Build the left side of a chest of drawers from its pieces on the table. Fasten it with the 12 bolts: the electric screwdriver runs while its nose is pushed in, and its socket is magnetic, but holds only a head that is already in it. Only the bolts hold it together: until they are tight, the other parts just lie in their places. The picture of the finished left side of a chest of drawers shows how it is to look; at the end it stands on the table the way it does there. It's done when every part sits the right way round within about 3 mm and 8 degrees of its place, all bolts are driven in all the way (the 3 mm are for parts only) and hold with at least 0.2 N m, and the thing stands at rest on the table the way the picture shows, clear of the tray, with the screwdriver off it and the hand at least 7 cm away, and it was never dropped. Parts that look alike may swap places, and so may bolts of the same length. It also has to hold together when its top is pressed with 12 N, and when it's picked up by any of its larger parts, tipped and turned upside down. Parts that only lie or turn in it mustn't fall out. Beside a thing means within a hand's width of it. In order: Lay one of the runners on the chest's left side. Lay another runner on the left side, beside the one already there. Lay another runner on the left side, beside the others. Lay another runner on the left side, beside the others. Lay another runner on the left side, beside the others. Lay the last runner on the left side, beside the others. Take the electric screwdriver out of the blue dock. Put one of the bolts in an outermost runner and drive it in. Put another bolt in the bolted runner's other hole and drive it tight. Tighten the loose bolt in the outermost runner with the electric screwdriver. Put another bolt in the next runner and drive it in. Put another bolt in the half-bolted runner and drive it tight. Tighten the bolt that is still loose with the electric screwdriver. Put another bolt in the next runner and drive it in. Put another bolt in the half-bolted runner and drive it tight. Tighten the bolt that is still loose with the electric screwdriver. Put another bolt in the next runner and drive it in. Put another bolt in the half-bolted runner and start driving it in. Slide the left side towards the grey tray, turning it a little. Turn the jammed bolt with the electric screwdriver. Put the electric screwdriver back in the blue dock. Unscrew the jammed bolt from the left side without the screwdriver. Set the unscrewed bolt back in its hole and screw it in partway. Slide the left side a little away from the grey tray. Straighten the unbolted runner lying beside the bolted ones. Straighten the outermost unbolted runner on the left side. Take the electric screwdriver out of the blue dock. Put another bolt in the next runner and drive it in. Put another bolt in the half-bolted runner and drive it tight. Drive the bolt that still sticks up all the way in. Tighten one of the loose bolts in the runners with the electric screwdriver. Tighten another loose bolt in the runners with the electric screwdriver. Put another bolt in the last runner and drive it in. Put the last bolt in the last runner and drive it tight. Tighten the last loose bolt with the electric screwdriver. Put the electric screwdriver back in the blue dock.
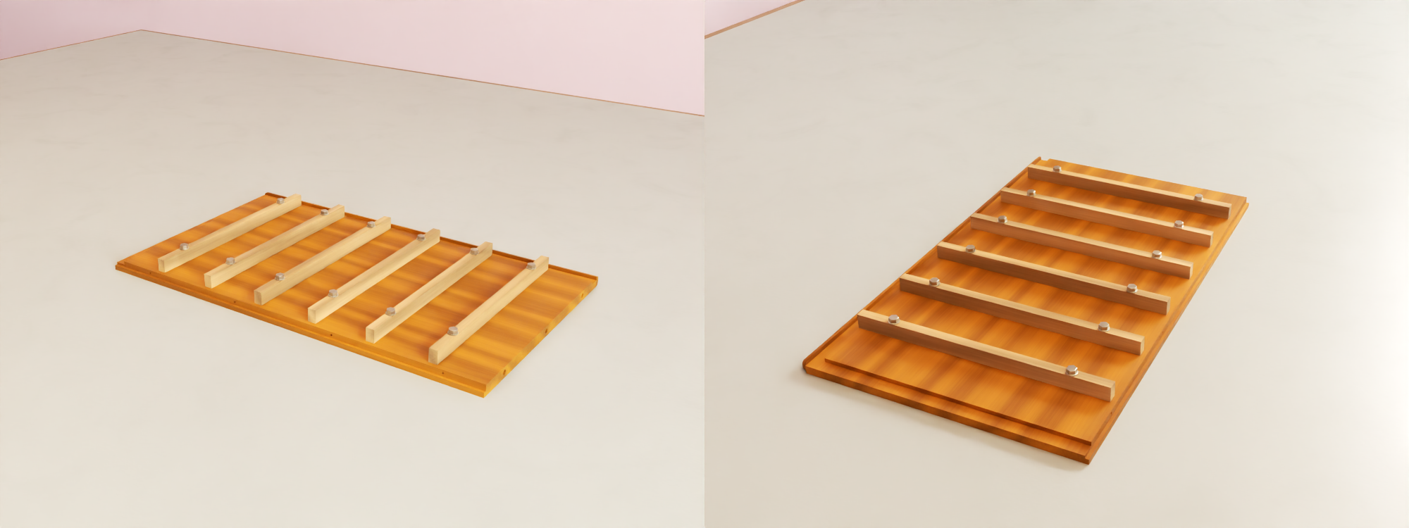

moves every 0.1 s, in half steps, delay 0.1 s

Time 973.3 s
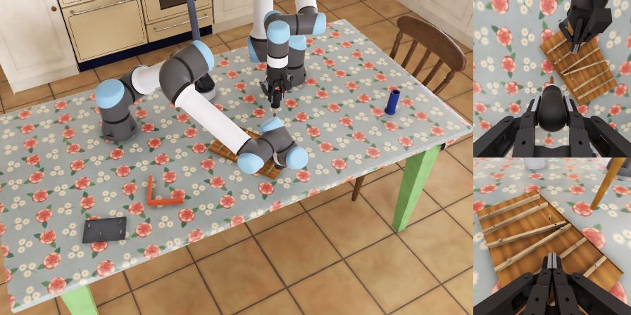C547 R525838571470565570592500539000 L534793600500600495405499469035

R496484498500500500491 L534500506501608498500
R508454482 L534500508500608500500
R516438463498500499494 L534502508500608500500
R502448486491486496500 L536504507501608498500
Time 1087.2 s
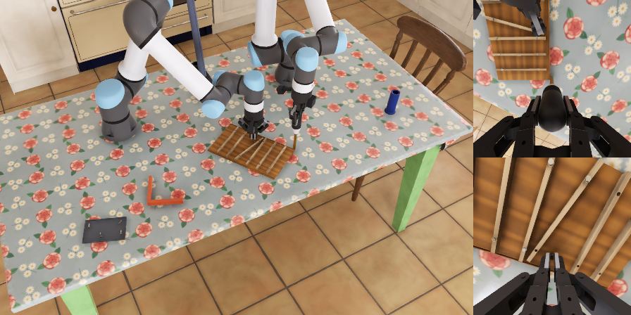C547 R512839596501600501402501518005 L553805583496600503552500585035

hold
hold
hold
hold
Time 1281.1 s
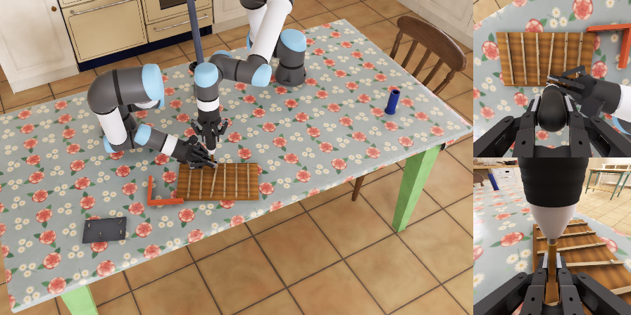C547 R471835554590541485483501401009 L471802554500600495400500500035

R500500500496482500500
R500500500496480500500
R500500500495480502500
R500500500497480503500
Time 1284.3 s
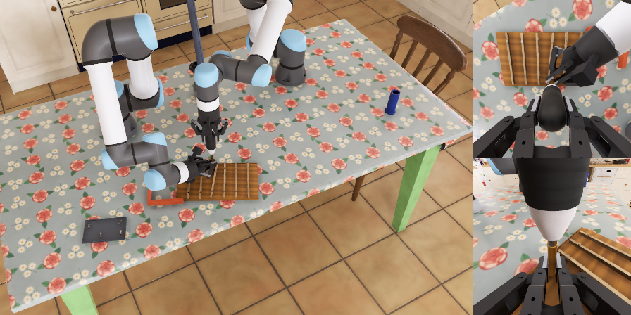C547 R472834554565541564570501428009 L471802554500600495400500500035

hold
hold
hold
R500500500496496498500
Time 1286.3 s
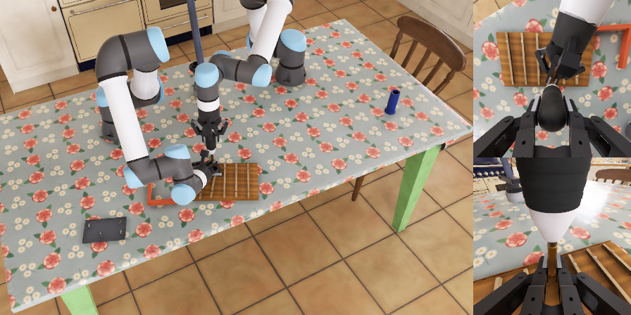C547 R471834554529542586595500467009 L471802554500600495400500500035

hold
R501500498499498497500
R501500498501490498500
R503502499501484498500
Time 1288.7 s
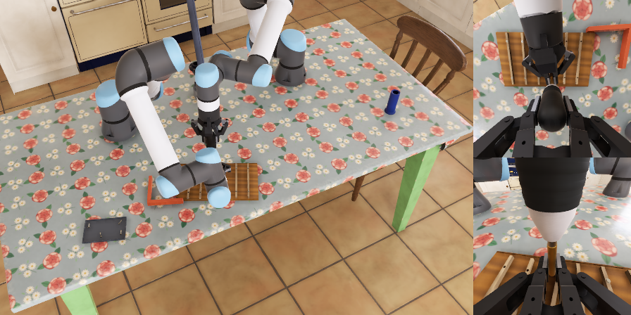C547 R471834554487541590599500514009 L471802554499600495400499500035

hold
hold
hold
hold
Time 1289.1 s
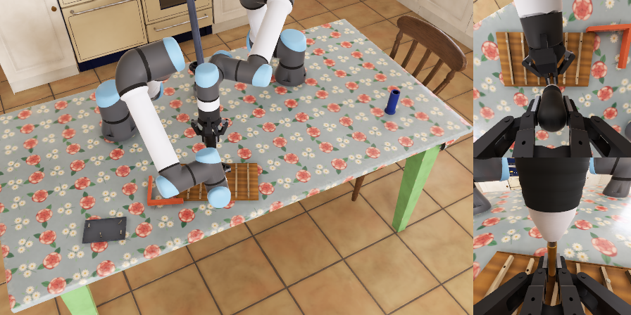C547 R471834554487541590599500514009 L471802554499600495400499500035

hold
hold
hold
hold
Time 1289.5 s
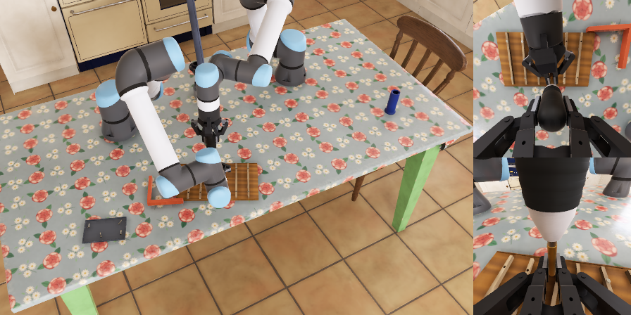C547 R471834554487541590599500514009 L471802554499600495400499500035

hold
hold
hold
hold
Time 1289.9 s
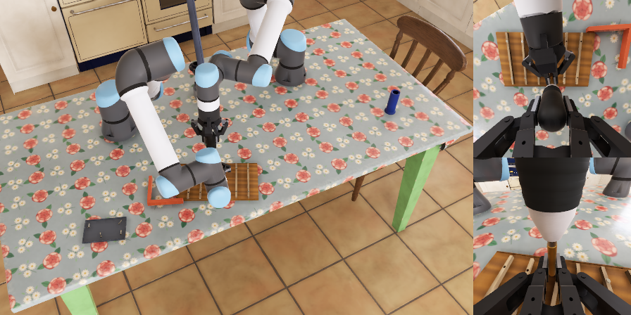C547 R471834554487541590599500514009 L471802554499600495400499500035

hold
hold
hold
hold
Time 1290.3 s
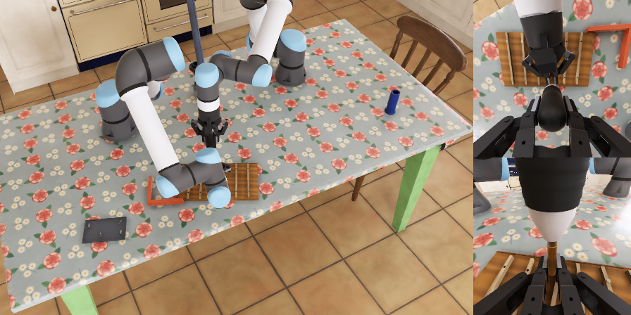C547 R471834554487541590599500514009 L471802554499600495400499500035

hold
hold
hold
hold
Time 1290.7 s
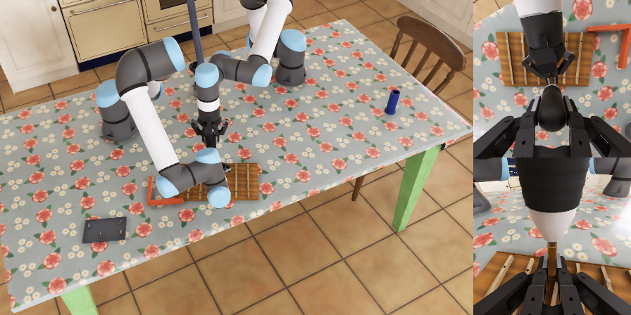C547 R471834554487541590599500514009 L471802554499600495400499500035

hold
hold
hold
hold
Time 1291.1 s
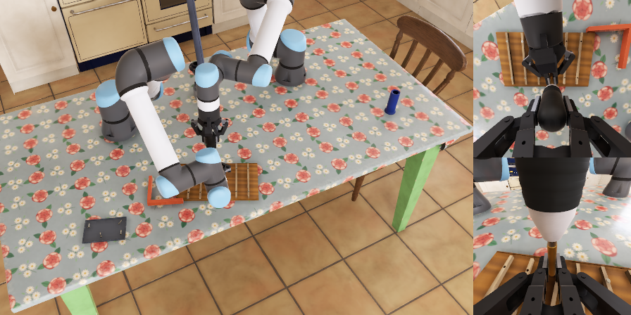C547 R471834554487541590599500514009 L471802554499600495400499500035

hold
hold
hold
hold
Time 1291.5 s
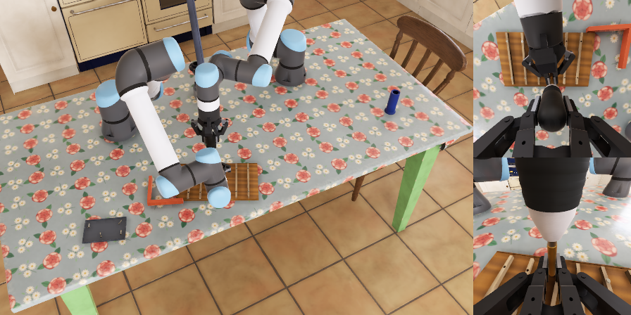C547 R471834554487541590599500514009 L471802554499600495400499500035

hold
hold
hold
hold
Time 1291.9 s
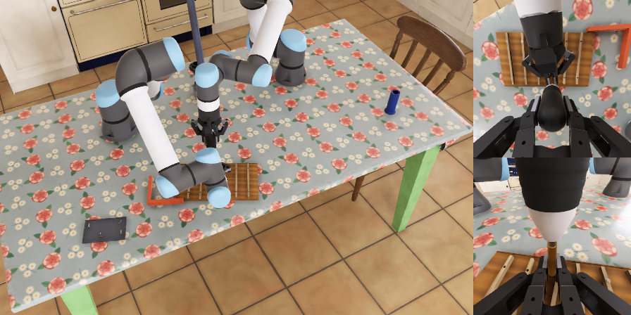C547 R471834554487541590599500514009 L471802554499600495400499500035

hold
hold
R502504501
R502506501498500499500
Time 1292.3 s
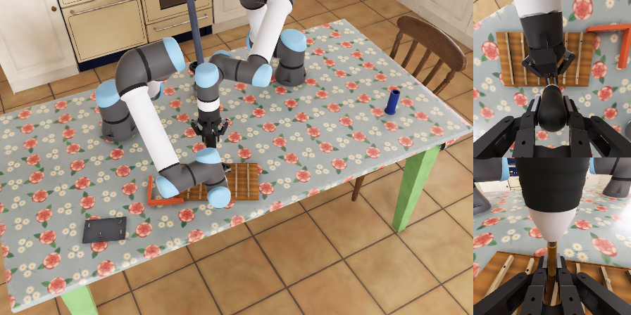C547 R471834554487541590599500514009 L471802554499600495400499500035

hold
hold
hold
hold
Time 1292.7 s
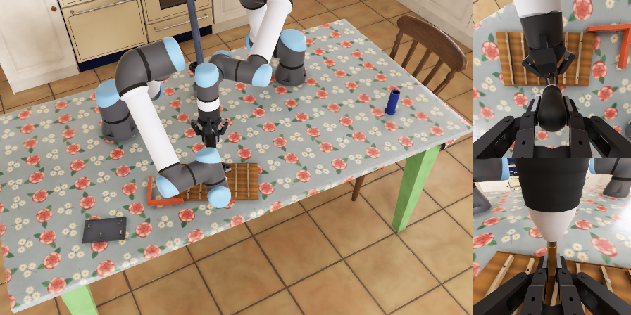C547 R471834554487541590599500514009 L471802554500600495400500500035

hold
hold
hold
hold
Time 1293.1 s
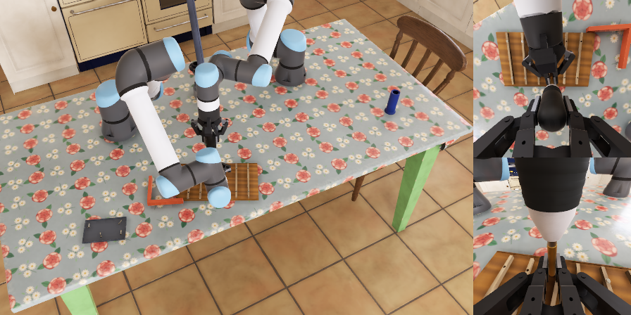C547 R471834554487542590599500514009 L471802554500600495400500500035

hold
hold
hold
hold
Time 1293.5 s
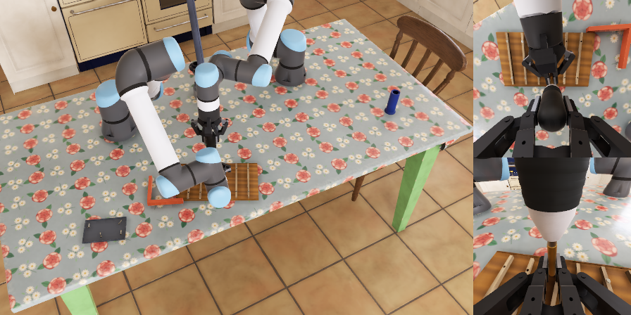C547 R471834554487542590599500514009 L471802554500600495400500500035

hold
hold
R503506499
R502508501
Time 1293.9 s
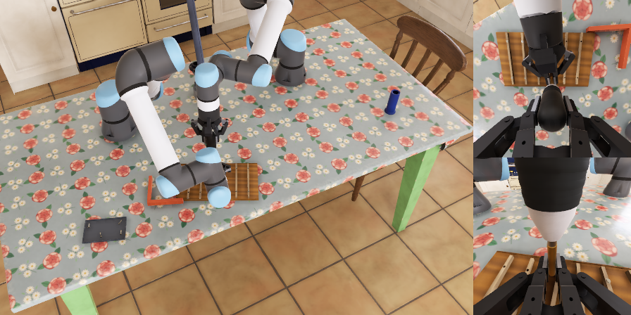C547 R471834554487542590599500514009 L471802554500600495400500500035

R502510501
R502512501
R502514501
hold
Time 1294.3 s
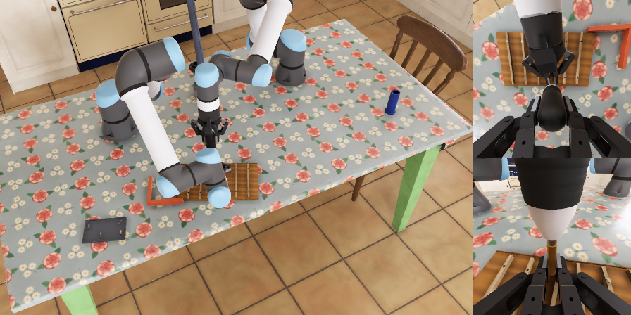C547 R471835554487541590599500514009 L471802554500600495400500500035

hold
hold
hold
hold
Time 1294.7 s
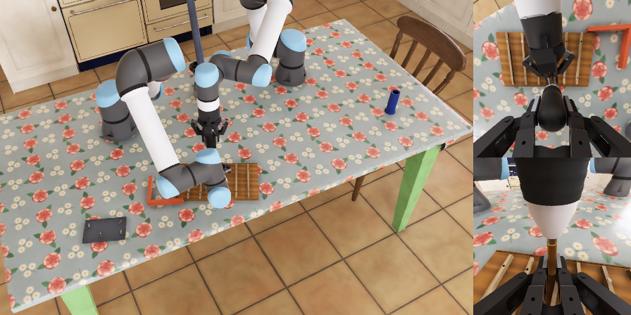C547 R471835554487541590599500514009 L471802554500600495400500500035

hold
hold
hold
hold
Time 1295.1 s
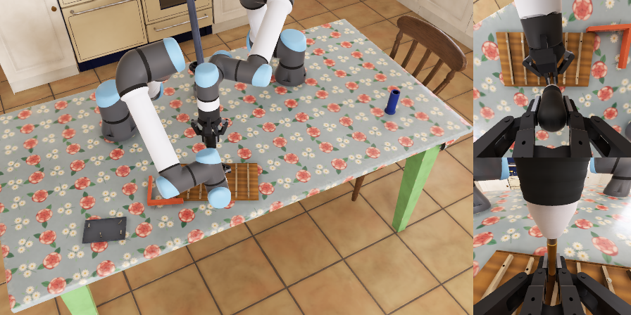C547 R471835554487541590599500514009 L471802554500600495400500500035

hold
hold
hold
hold
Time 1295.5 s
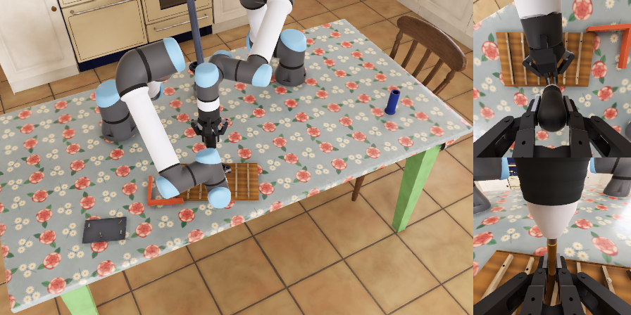C547 R471835554487541590599500514009 L471802554500600495400500500035

hold
hold
hold
hold
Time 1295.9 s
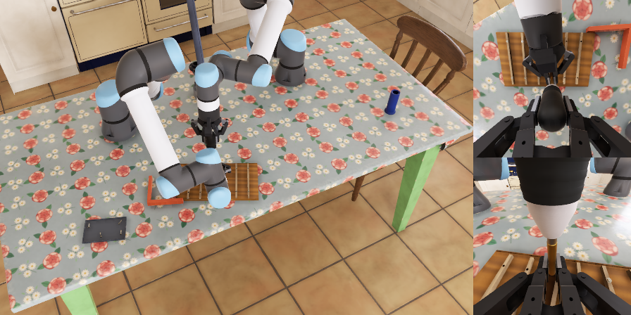C547 R471835554487541590599500514009 L471802554500600495400500500035

hold
hold
hold
hold
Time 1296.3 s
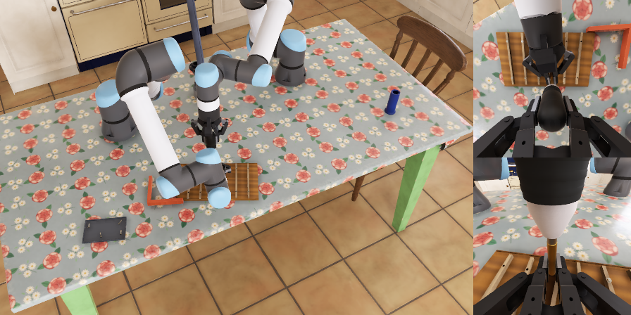C547 R471835554487541590599500514009 L471802554500600495400500500035

hold
hold
hold
hold
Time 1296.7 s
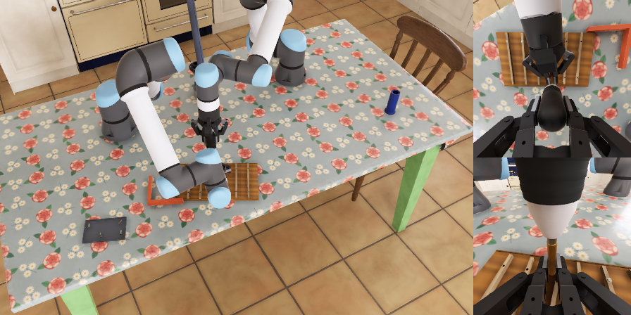C547 R471835554487541590599500514009 L471802554500600495400500500035

hold
hold
hold
hold
